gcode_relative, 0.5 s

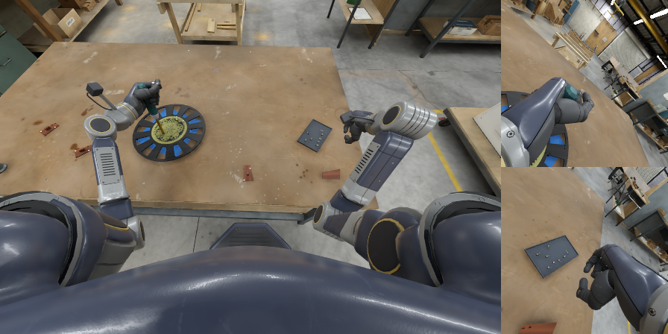R 452 -333 872, 0 0 -100, 98 -18 0, 4, tips 17 33 106, 18 61 108, 7 44 74, -9 40 66, -21 39 60. L 593 294 951, 48 -86 -18, -87 -49 3, 0, tips 35 -65 102, 21 -41 66, 5 -39 66, -9 -34 62, -22 -32 59. Base. Head 0 64. Camera 95 0 1351, 44 0 -90, 0 -100 0

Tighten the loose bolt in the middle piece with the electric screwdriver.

T1 G91 G1 X0.0 Y0.0 Z0.0 A0.0 B0.0 C0.0 S3.8
T2 G91 G1 X35.6 Y-22.2 Z-22.9 A7.6 B12.8 C0.6 S0.0
T2 M100 (ring) -0.3 -0.9 0.8
